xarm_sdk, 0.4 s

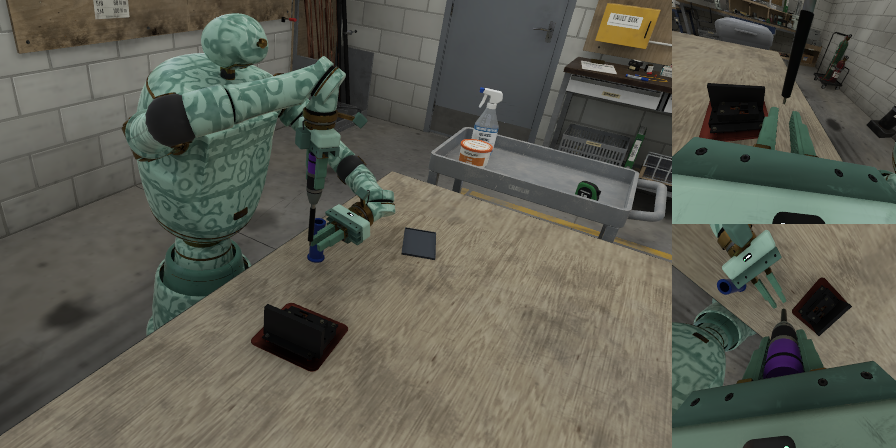R 499 -143 318, -1 0 -100, 84 -54 -1, 35. L 502 -114 142, -25 -94 -21, -97 26 0, 17. Base. Camera 1030 -970 784, -43 75 -50, 84 53 9
right.set_servo_cartesian([498.8, -143.0, 318.2, -179.3, 0.1, 57.5])
right.set_gripper_position(269)
left.set_servo_cartesian([501.6, -113.8, 141.8, -179.5, -77.9, -105.4])
left.set_gripper_position(134)
base.move(0.0, 0.0, 0.0)

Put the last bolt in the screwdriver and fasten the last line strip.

right.set_servo_cartesian([531.4, -196.5, 281.5, -179.9, 0.1, 57.5])
right.set_gripper_position(192)
left.set_servo_cartesian([514.5, -69.6, 169.6, -179.0, -77.9, -106.1])
